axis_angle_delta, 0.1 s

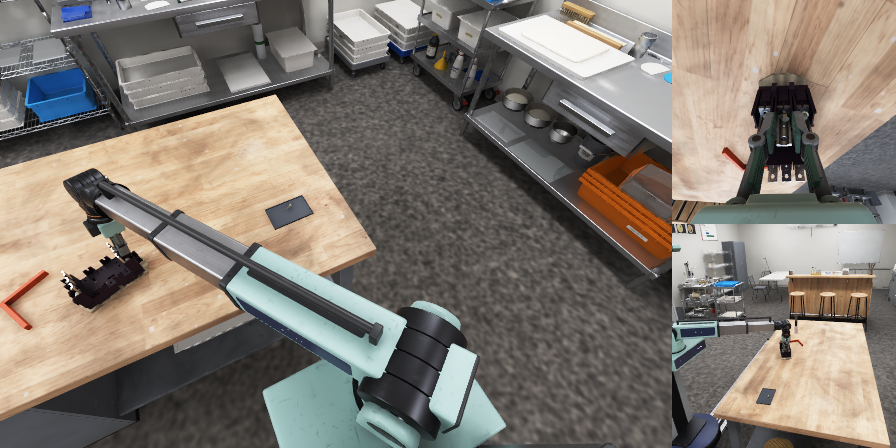R 721 489 110, -7 19 -98, -93 -37 0, 20. Base. Camera 20 138 899, 52 -25 -82, -44 -90 0

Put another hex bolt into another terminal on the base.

position: 0.1 -0.7 1.7; rotation: 0.00 0.98 -0.17 0.1
base: 0.0 0.0 0.0
